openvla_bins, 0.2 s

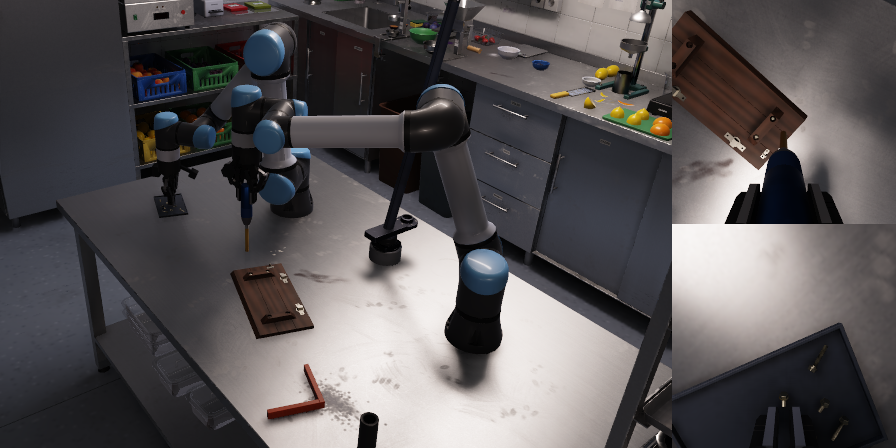R -558 -89 2295, -6 87 50, -7 49 -87, 8. L -245 -83 1848, -6 87 49, -88 -27 38, 32. Camera 1892, 5 -87 -50

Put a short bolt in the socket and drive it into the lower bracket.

128 130 129 128 128 128 26 128 128 128 128 128 128 67
